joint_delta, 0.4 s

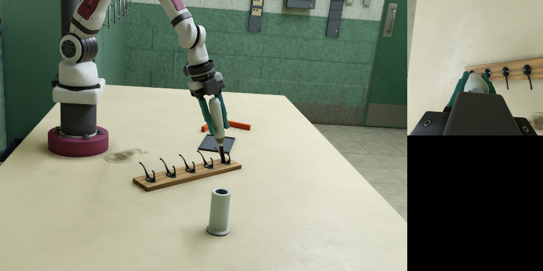R joints 28 22 120 21 26 13, 385 -152 891, 36 2 -93, -88 -32 -34, 30. Camera 238 -1351 1252, 9 95 -31, 99 -7 8

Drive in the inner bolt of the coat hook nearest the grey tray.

R451481485362521653470
